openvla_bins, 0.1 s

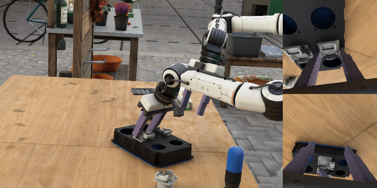R 174 51 1622, -33 94 4, 62 24 -75, 73. L 6 122 1519, -36 68 64, -79 13 -59, 46. Base. Camera 1363, 6 -96 -27

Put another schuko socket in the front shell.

128 128 128 128 128 128 146 128 128 128 128 128 128 119 128 128 128
